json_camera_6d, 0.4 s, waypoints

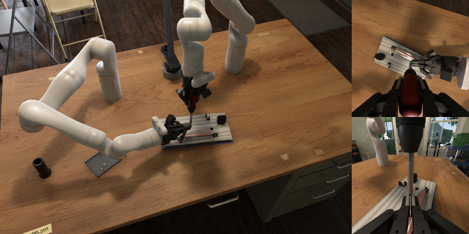R 42 42 1282, 81 -24 54, 55 65 -53, 2. L 62 -68 1165, 2 65 76, -84 43 -34, 32. Camera 1109, 0 -63 -77
{"right": {"position": [0.042, 0.042, 1.282], "rotation": [0.227, -0.724, -0.651, 0.547, 0.648, -0.530], "gripper": 0.002}, "left": {"position": [0.062, -0.068, 1.165], "rotation": [0.548, 0.631, -0.549, -0.836, 0.429, -0.341], "gripper": 0.032}}

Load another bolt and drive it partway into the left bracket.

{"right": {"position": [0.042, 0.042, 1.281], "rotation": [0.225, -0.724, -0.652, 0.548, 0.647, -0.530], "gripper": 0.000}, "left": {"position": [0.063, -0.070, 1.166], "rotation": [0.622, 0.585, -0.520, -0.782, 0.486, -0.389], "gripper": 0.000}}
